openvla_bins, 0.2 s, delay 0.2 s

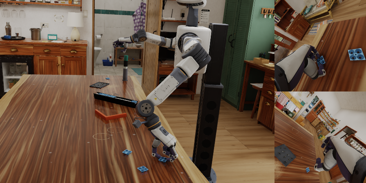R -153 -320 2185, -49 77 41, -86 -50 -10, 26, tips 16 19 106, 17 76 107, 6 44 74, -10 40 66, -21 39 60. L 106 278 1130, -5 96 28, -89 -17 43, 13, tips 17 -27 106, 18 -67 107, 6 -44 67, -10 -42 59, -21 -40 54. Base. Camera 574, 5 -96 -28

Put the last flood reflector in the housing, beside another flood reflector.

128 128 128 128 128 128 70 128 128 128 128 128 128 128 128 128 128 128 128 128 128 128 121 97 136 128 135 130 0 128 128 128 128 128 128 128 128 127 129 128 127 128 127 128 128 128 128
